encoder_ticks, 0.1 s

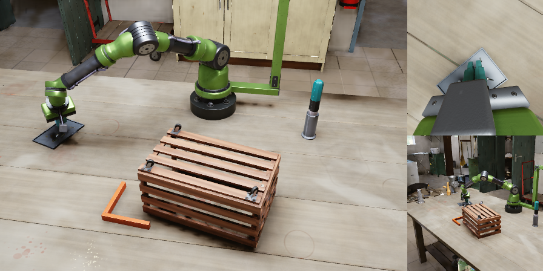R joints 33 59 -39 78 -10 55 66, 203 -504 20, -38 -33 -86, -67 74 1, 6. Camera 1207 175 805, -78 -14 -61, -16 99 -1
2427,2718,1601,2930,1931,2668,2800,6

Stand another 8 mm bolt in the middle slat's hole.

2427,2714,1600,2929,1929,2674,2796,4
